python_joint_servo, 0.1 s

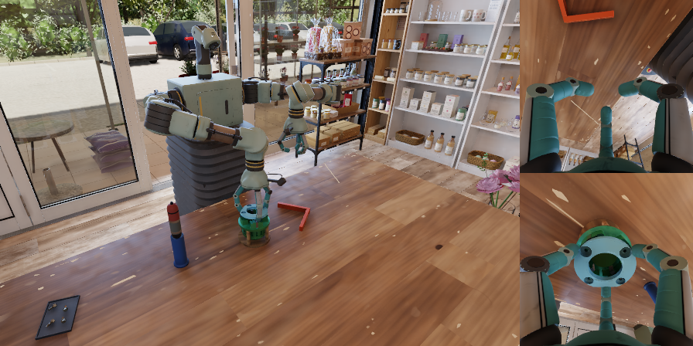R joints 102 21 -114 92 -111 87 -54, 540 -112 874, 8 -9 -99, 13 -99 10, 83, tips 0 -52 147, 43 24 146, -42 24 146. L joints 91 45 -79 125 -126 123 -84, 398 190 960, 0 0 -100, -53 -85 0, 39, tips 0 27 132, 24 -14 133, -24 -14 133. Torso joints 316. Base. Camera 1253 -606 1460, -72 52 -46, 59 81 -1
right.servo_j([1.773, 0.373, -1.985, 1.613, -1.940, 1.515, -0.944])
right.gripper.move(0.083)
right.move_thumb(0.000, -0.052, 0.147)
right.move_index(0.043, 0.024, 0.146)
right.move_middle(-0.042, 0.024, 0.146)
left.servo_j([1.585, 0.786, -1.378, 2.185, -2.196, 2.151, -1.466])
left.gripper.move(0.039)
left.move_thumb(0.000, 0.027, 0.132)
left.move_index(0.024, -0.014, 0.133)
left.move_middle(-0.024, -0.014, 0.133)
torso.move(0.316)
base.move(0.000, 0.000, 0.000)

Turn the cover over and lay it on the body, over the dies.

right.servo_j([1.762, 0.378, -1.978, 1.589, -1.917, 1.516, -0.970])
right.gripper.move(0.068)
right.move_thumb(-0.001, -0.033, 0.145)
right.move_index(0.015, 0.010, 0.139)
right.move_middle(-0.014, 0.009, 0.139)
left.servo_j([1.585, 0.785, -1.378, 2.183, -2.196, 2.150, -1.467])
